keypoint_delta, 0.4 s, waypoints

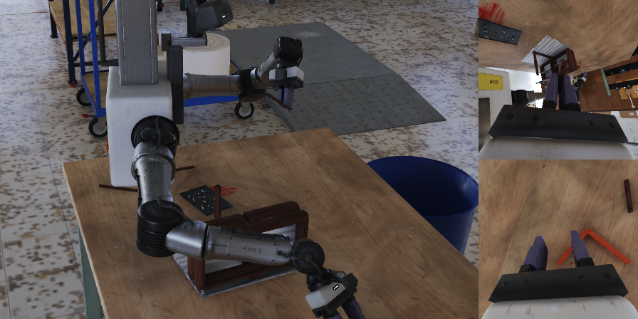R 261 1050 1253, 55 72 -42, -68 9 -73, 42. L 159 889 2074, -4 76 -65, 86 -30 -40, 7. Base. Camera 1174, 1 46 89, 100 -2 0

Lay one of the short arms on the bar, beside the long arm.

R474536428487497462473490477 L500500500494503503506498497
